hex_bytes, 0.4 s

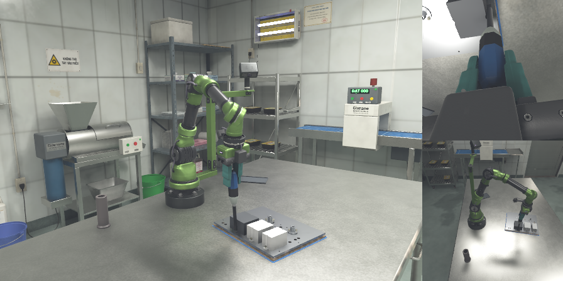R 60 306 974, -4 99 16, -82 6 -57, 30. Camera 1259, 0 18 98, 100 2 0

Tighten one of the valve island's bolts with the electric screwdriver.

7FD80080D800800800FF7
